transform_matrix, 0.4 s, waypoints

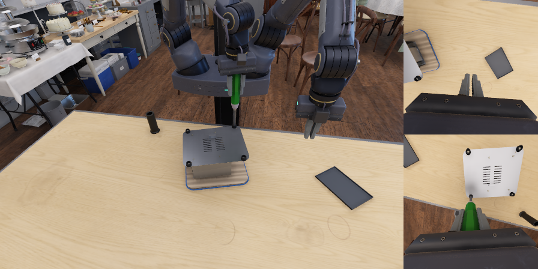R 370 117 287, 0 -1 -100, 36 -93 1, 27. L 467 357 212, 0 0 -100, 0 100 0, 5. Camera 1000 199 657, -71 -25 -66, -26 96 -8
right matrix: 0.934 0.358 0.000 0.370 0.358 -0.934 -0.007 0.117 -0.003 0.007 -1.000 0.287; gripper: 0.027
left matrix: -1.000 -0.003 -0.002 0.467 -0.003 1.000 -0.004 0.357 0.002 -0.004 -1.000 0.212; gripper: 0.005

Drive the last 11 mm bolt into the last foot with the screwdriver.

right matrix: 0.934 0.357 0.003 0.370 0.357 -0.934 -0.004 0.117 0.001 0.005 -1.000 0.283; gripper: 0.000
left matrix: -1.000 -0.003 -0.002 0.468 -0.003 1.000 -0.004 0.357 0.002 -0.004 -1.000 0.212; gripper: 0.008
